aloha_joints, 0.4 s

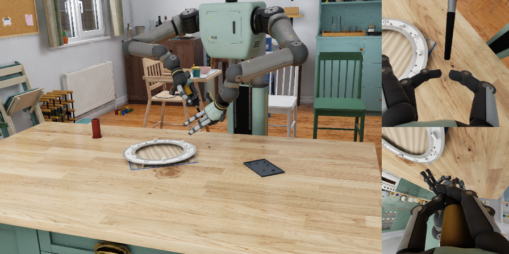R joints 63 44 -82 122 -38 -25 -31, 485 35 196, 34 67 -66, -94 19 -29, 21, tips 0 -3 143, 23 -8 140, 0 36 147, -23 -9 141. L joints 64 43 -79 82 -69 23 106, 499 122 101, -24 -63 -74, -94 35 0, 12, tips 0 16 129, 23 -103 129, 0 -14 131, -23 -102 129. Torso joints 765. Base. Camera 1987 1095 622, -78 -56 -28, -57 82 -4
[1.109, 0.743, -1.371, 1.434, -1.199, 0.400, 1.852, 0.10, 0.000, 0.016, 0.129, 0.023, -0.103, 0.129, 0.000, -0.014, 0.131, -0.023, -0.102, 0.129, 1.097, 0.763, -1.425, 2.137, -0.662, -0.435, -0.542, 0.17, 0.000, -0.003, 0.143, 0.023, -0.008, 0.140, 0.000, 0.036, 0.147, -0.023, -0.009, 0.141, 0.765, 0.000, 0.000, 0.000]

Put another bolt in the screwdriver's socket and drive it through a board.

[1.103, 0.748, -1.377, 1.414, -1.194, 0.399, 1.832, 0.10, 0.000, 0.016, 0.129, 0.023, -0.103, 0.129, 0.000, -0.014, 0.130, -0.023, -0.102, 0.129, 1.112, 0.762, -1.424, 2.137, -0.685, -0.427, -0.532, 0.05, 0.000, 0.015, 0.132, 0.023, -0.008, 0.140, 0.000, 0.008, 0.139, -0.023, -0.009, 0.141, 0.765, 0.000, 0.000, 0.000]
